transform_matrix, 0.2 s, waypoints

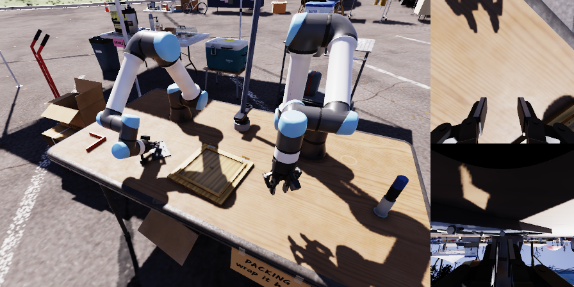R 410 -340 35, -86 -14 -50, 16 -99 0, 12. L 532 360 151, 0 0 -100, 63 -78 0, 40. Camera 1122 430 773, -70 -39 -60, -47 88 -3
right matrix: 0.491 0.157 -0.857 0.410 0.080 -0.988 -0.136 -0.340 -0.868 -0.002 -0.497 0.035; gripper: 0.012
left matrix: 0.778 0.628 0.000 0.532 0.628 -0.778 0.001 0.360 0.001 -0.001 -1.000 0.151; gripper: 0.040

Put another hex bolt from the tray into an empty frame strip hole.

right matrix: 0.491 0.162 -0.856 0.410 0.082 -0.987 -0.140 -0.340 -0.867 -0.002 -0.498 0.030; gripper: 0.011
